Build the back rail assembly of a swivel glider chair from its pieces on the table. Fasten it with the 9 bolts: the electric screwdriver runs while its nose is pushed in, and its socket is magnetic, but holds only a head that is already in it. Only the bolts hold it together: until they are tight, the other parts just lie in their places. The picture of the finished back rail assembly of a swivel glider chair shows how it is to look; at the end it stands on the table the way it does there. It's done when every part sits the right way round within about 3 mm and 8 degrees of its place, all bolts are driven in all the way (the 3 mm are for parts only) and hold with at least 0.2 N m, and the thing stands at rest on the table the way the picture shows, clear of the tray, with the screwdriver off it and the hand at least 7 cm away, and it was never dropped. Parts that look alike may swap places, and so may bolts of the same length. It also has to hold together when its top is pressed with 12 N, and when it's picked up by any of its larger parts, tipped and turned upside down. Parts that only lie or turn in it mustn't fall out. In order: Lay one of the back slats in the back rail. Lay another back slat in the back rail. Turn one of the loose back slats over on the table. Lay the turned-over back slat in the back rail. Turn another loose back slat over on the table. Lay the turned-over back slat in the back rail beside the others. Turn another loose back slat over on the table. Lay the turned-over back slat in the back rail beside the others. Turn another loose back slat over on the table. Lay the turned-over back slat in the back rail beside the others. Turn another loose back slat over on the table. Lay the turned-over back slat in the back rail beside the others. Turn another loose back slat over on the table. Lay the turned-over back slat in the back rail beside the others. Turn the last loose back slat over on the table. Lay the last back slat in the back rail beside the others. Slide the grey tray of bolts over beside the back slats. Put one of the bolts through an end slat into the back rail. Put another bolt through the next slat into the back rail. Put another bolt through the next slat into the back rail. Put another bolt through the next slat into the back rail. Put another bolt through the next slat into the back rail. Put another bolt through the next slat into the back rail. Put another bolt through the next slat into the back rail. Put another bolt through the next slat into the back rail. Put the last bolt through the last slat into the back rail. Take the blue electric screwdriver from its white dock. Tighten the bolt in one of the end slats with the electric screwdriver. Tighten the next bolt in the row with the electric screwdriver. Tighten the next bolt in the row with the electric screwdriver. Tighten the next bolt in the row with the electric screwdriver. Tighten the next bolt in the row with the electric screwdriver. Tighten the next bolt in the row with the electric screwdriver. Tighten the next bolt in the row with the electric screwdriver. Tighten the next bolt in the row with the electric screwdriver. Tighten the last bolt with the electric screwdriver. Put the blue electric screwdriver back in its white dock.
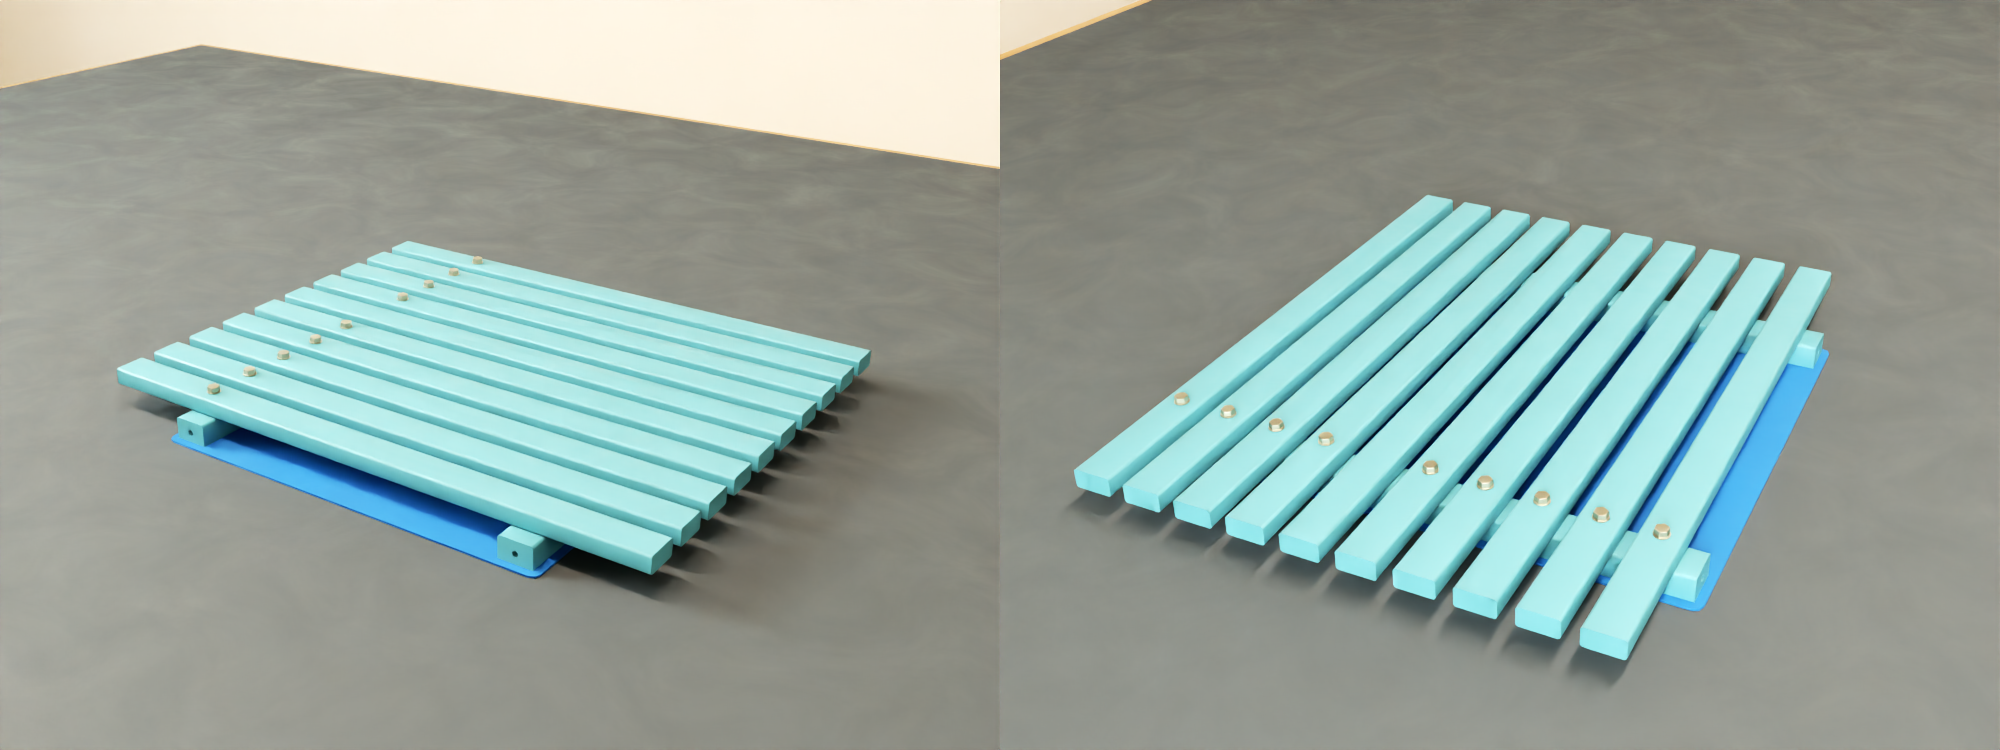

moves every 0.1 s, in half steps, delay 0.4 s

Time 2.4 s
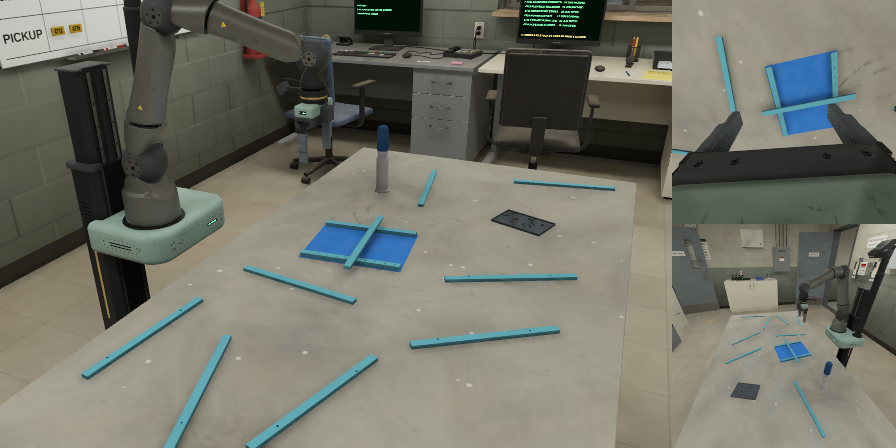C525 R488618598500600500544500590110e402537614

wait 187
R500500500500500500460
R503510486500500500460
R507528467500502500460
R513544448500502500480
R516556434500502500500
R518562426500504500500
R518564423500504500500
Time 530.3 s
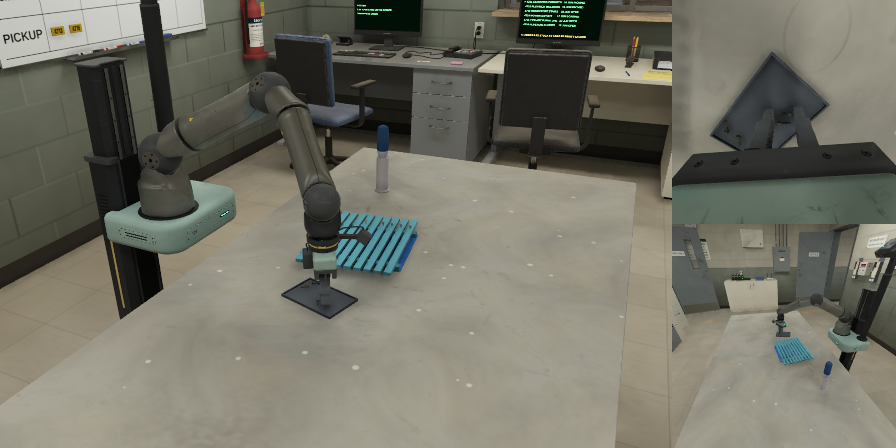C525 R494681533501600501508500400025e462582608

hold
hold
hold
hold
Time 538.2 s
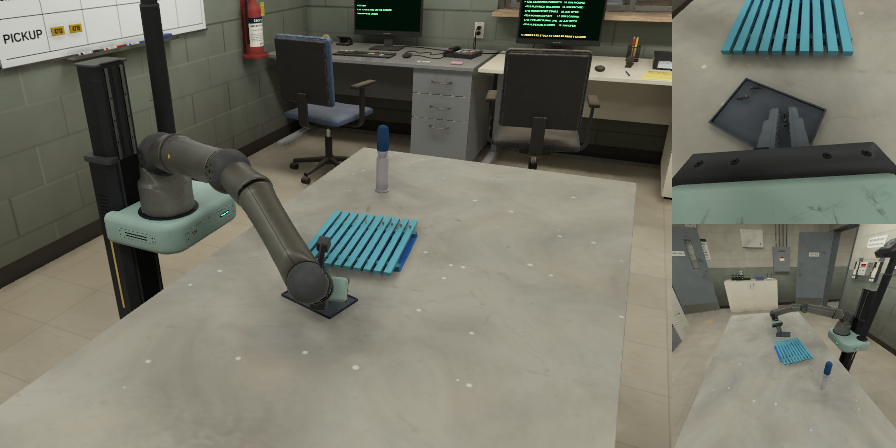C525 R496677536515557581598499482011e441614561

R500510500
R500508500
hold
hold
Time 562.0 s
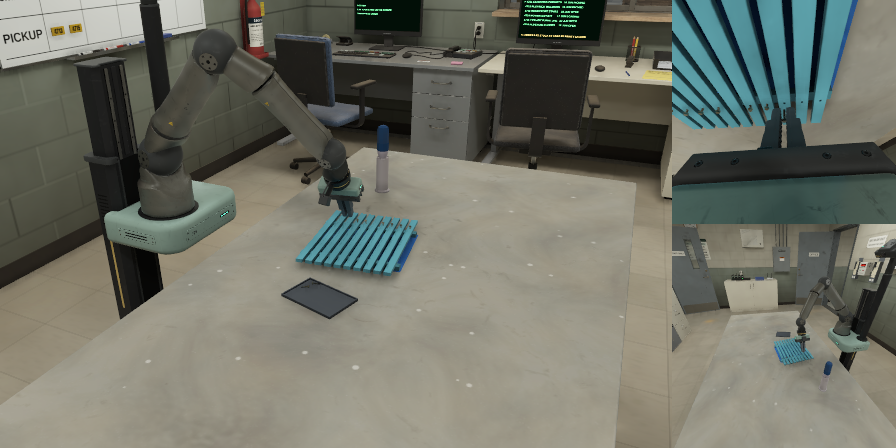C525 R508672630519589542406504535006e433556598

R500508500
R500504500
R500502500
hold
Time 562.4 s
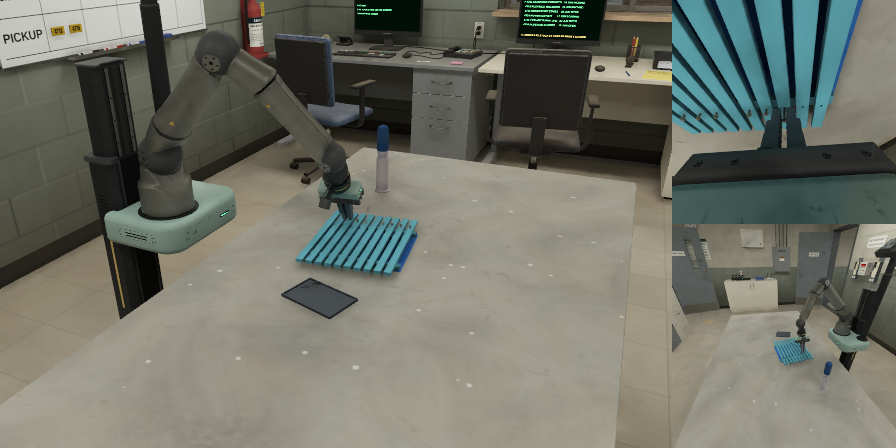C525 R508675630519589542406504535006e435557598

hold
hold
R500500500
hold
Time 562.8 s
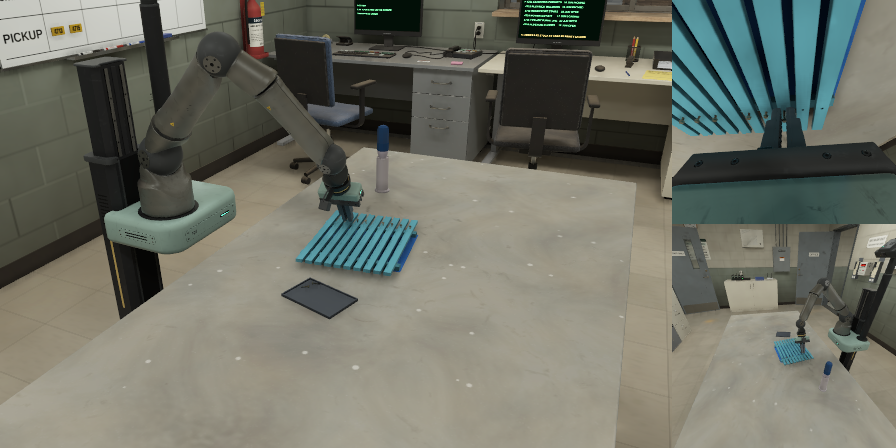C525 R508676630519589542406504535006e435557598

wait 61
R500502500
R500506500
hold
R500500500500500500514
R500500500500500500503
hold
R500500500
R499496498
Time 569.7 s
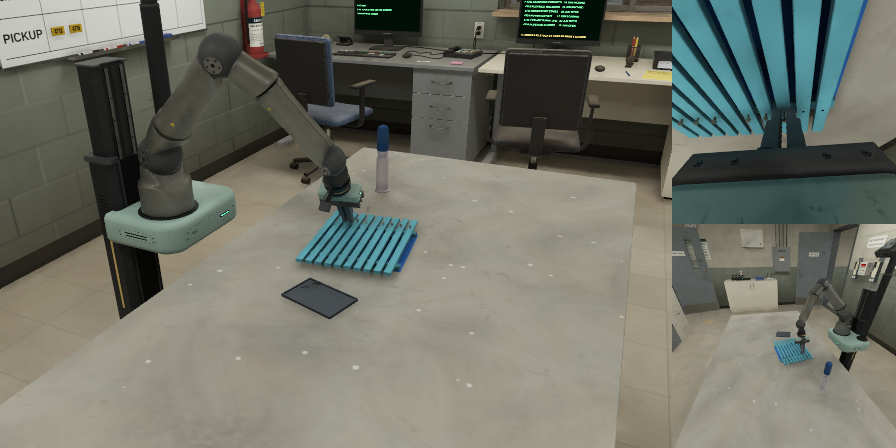C525 R508676630519589542406504535006e436558598

R497480495
R495464486498498501492
R484468455492494503500
R473482421487492506500
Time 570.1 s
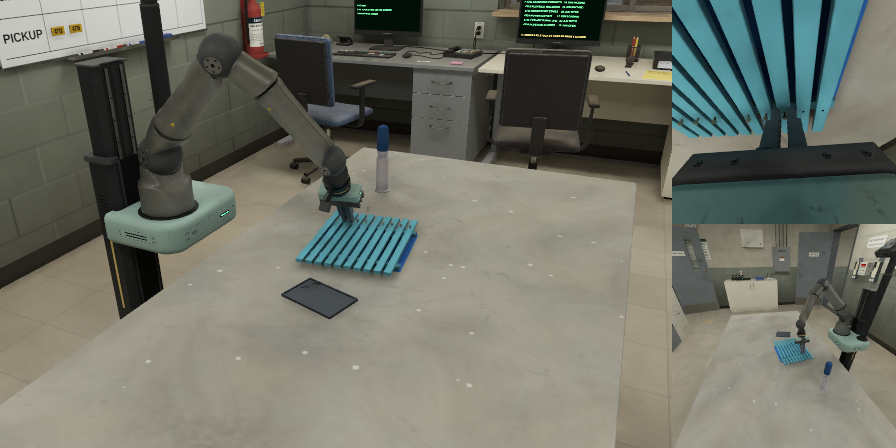C525 R508676630519589542406504535007e436558598

R467492404485490506500
R466496403483490507500
R466498400483490507500
R467500401485488506500
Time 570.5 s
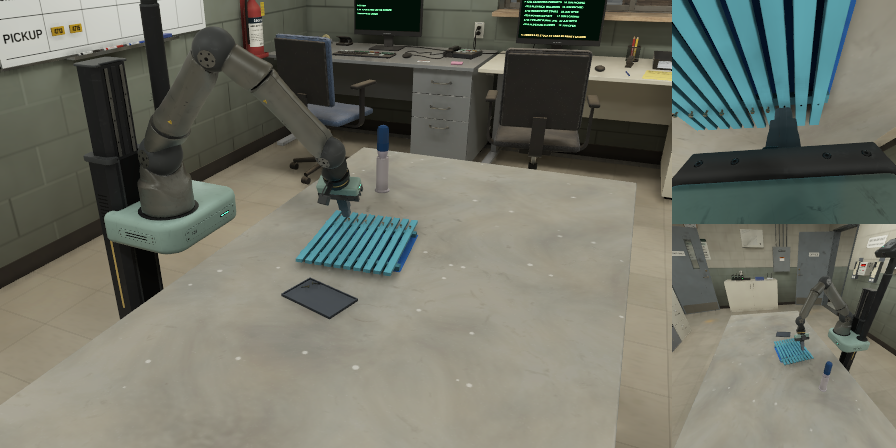C525 R506671625517590540405504532000e432554599

R467502401485490506500
R467502401482490505500
R466504403482490505500
R466504403483490504500
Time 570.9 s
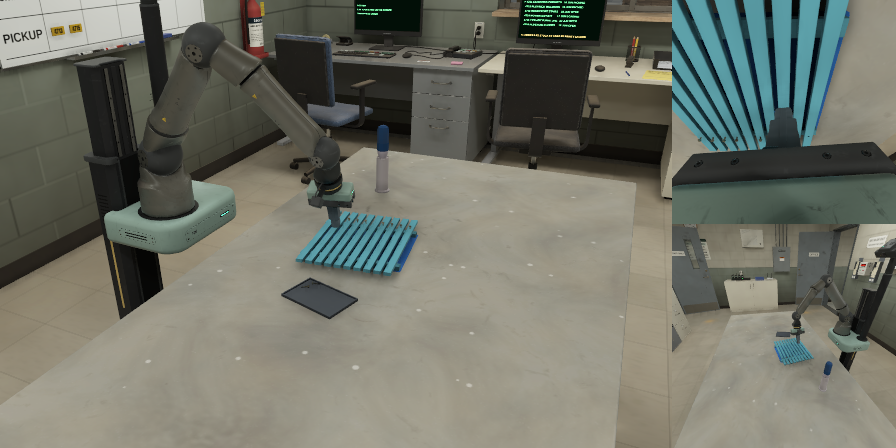C525 R499669603510595529403503525000e427552597

R467506401483490504500
R468510403482490502500
R469516408482490502500
R470520416485492503500
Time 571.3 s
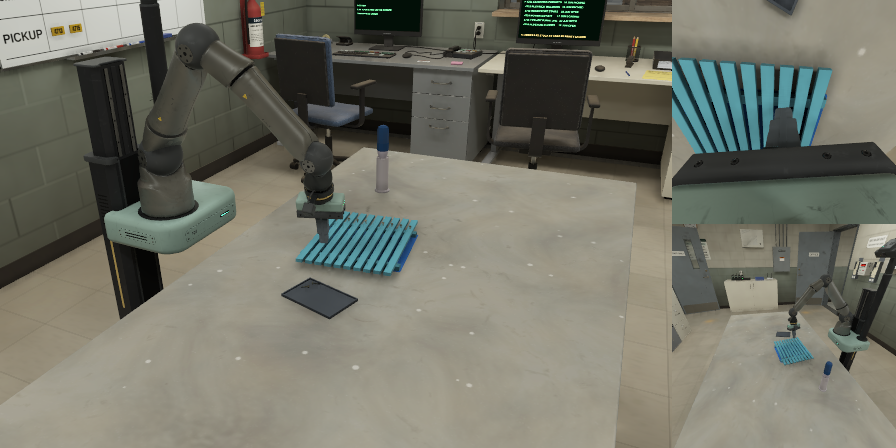C525 R491670581505598518401502516000e424552594

R481526443489494502500
R492530470494498502500
R499520491
R500506500
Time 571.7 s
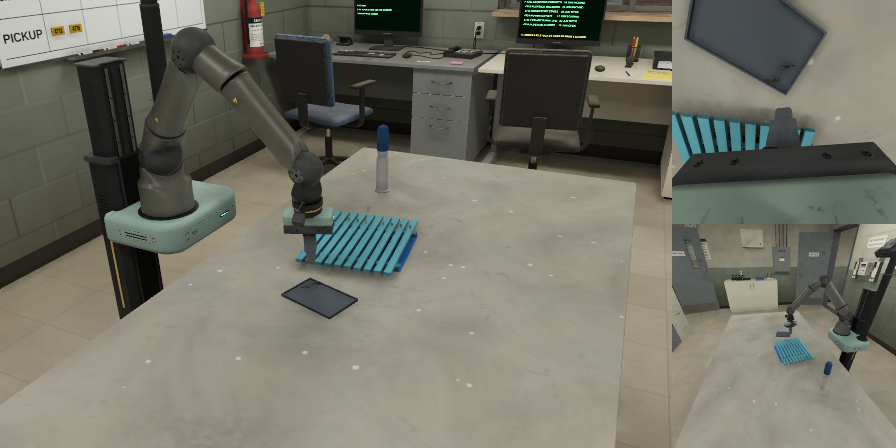C525 R484672559502600505400501508000e423554589

hold
hold
hold
hold
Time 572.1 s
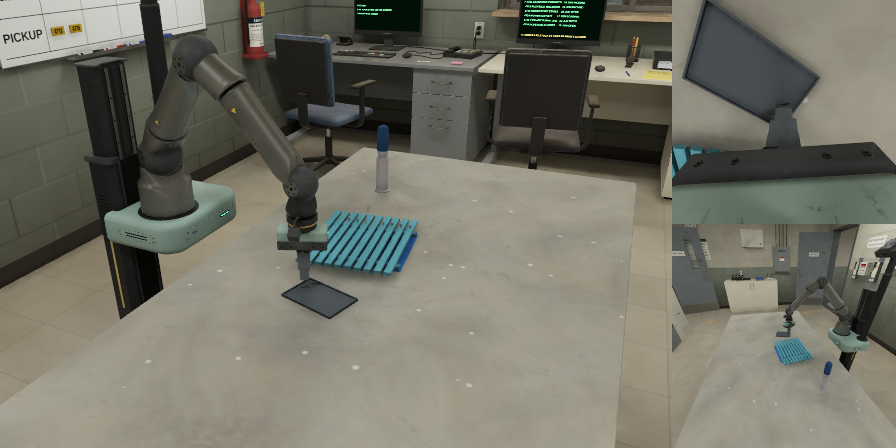C525 R481677551500600500400500506000e424557586

hold
hold
hold
hold
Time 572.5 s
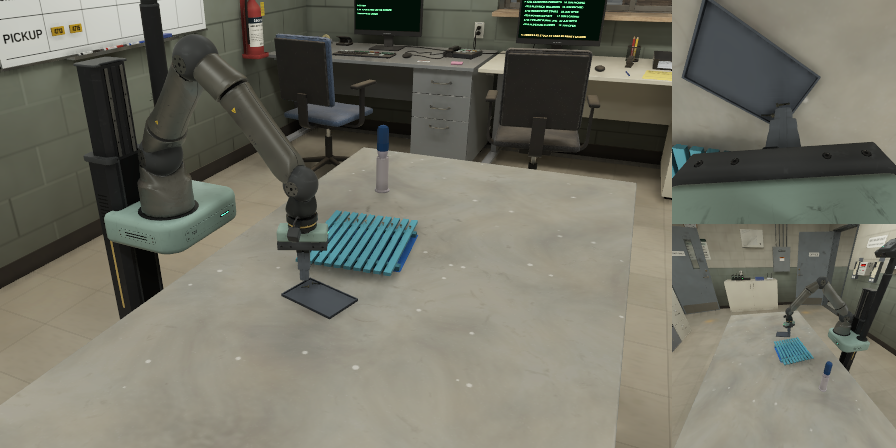C525 R481677551500600500400500506000e424557586

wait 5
R502506499
R504512495
R504514495
R502512499
R500510500
R500508500
hold
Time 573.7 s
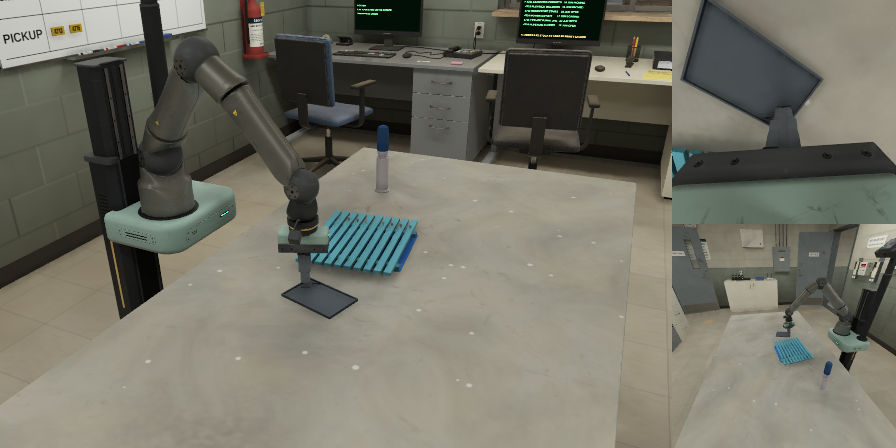C525 R482679550500600500400500506000e425558585

hold
hold
hold
hold
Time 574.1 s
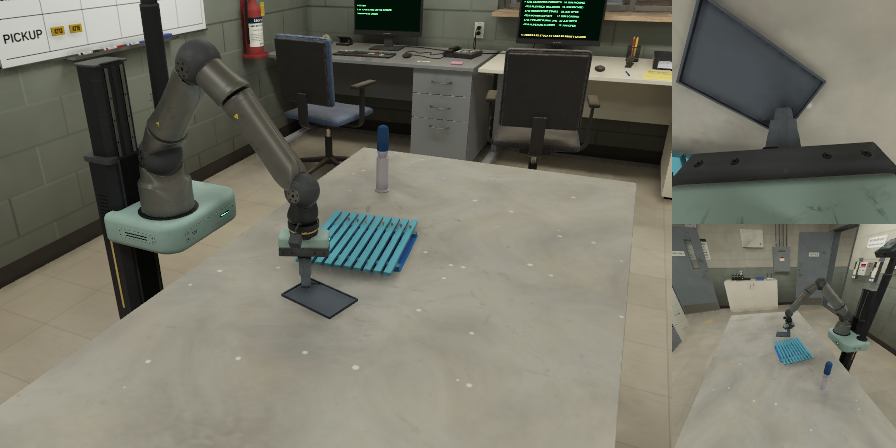C525 R482681550500600500400500506000e426559585

hold
R500502500
R500504500
hold
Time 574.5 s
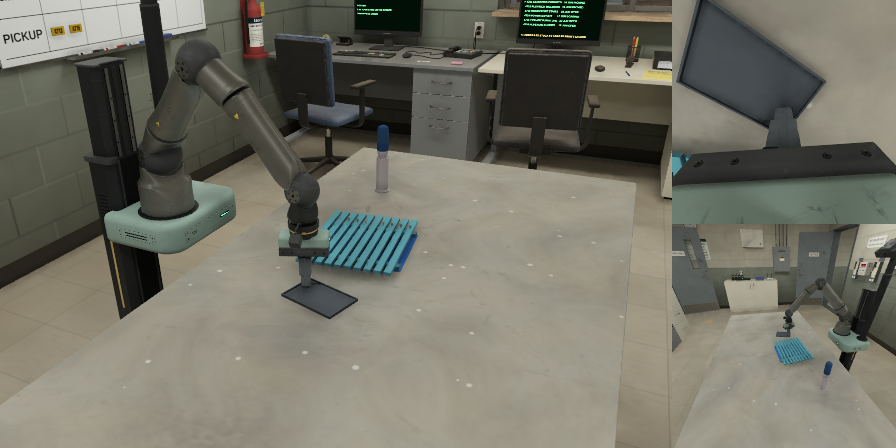C525 R482681550500600500400500506000e426559585

hold
hold
hold
hold
hold
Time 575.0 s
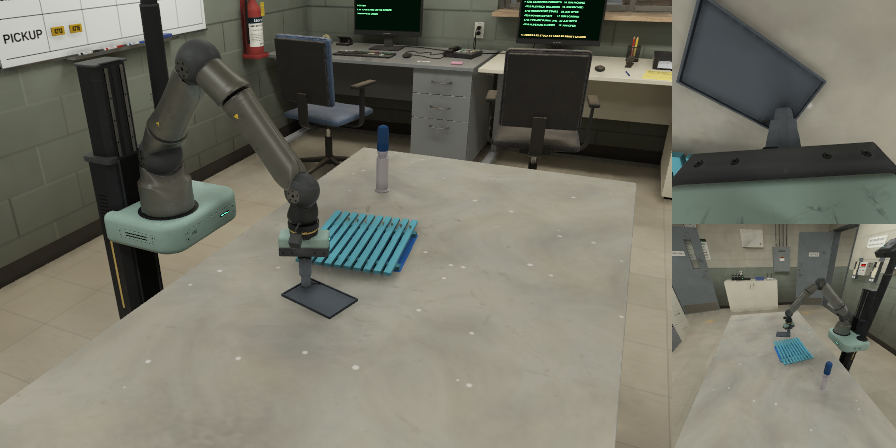C525 R482681550500600500400500506000e426559585

R499504498
R498504494e505502504
R499504491
R500504490
R499504488
R499504488
R499500491
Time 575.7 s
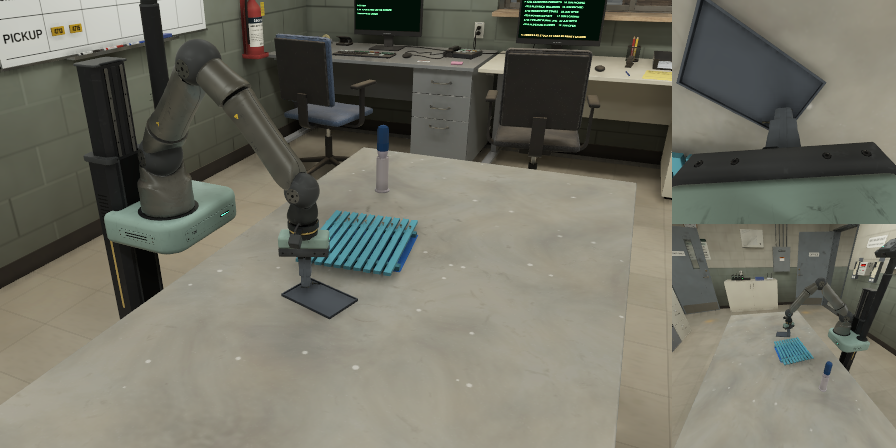C525 R482681550500600500400500506000e427559585

R499490496
R501482504499500498514
R501476512499500498511
R500478514
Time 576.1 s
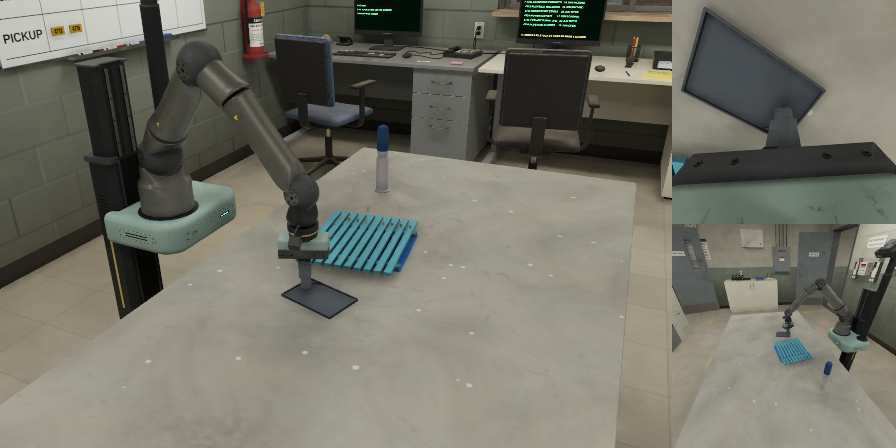C525 R482681547500600500400500506000e427560584

hold
hold
hold
hold
